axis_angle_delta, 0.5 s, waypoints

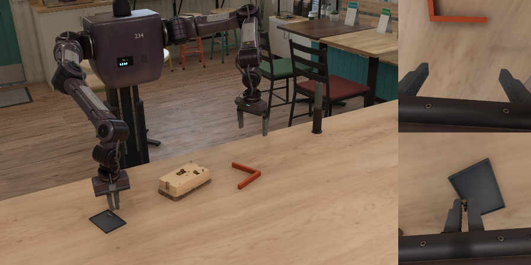R 594 -249 825, -16 3 -99, -8 -100 -2, 8. L 466 354 912, 0 1 -100, -94 -34 0, 109. Base. Camera 1919 -507 1662, -84 36 -41, 42 91 -5

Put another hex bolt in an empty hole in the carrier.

right position: -1.3 7.2 3.4; rotation: 0.55 -0.66 0.51 28.3; gripper: 0.0
left position: 0.0 -0.1 0.1; rotation: 0.45 0.86 -0.23 0.5
base: 0.0 0.0 0.0
